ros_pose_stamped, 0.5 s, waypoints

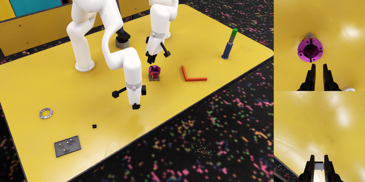R 570 -280 835, 0 6 -100, -84 54 3, 20. L 386 -39 897, -1 -19 -98, 17 -97 19, 16. Camera 1148 -681 1674, -56 40 -73, 57 82 1
right_pose: {position: {x: 0.5697, y: -0.2798, z: 0.8350}, orientation: {x: -0.480, y: 0.877, z: 0.024, w: 0.015}}
right_gripper: {position: 0.0202}
left_pose: {position: {x: 0.3864, y: -0.0391, z: 0.8974}, orientation: {x: 0.992, y: 0.084, z: -0.012, w: 0.097}}
left_gripper: {position: 0.0161}

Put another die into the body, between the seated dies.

right_pose: {position: {x: 0.4937, y: -0.2148, z: 0.8732}, orientation: {x: -0.578, y: 0.792, z: 0.157, w: 0.117}}
right_gripper: {position: 0.0000}
left_pose: {position: {x: 0.4059, y: -0.0712, z: 0.9441}, orientation: {x: 0.929, y: 0.009, z: -0.003, w: 0.369}}
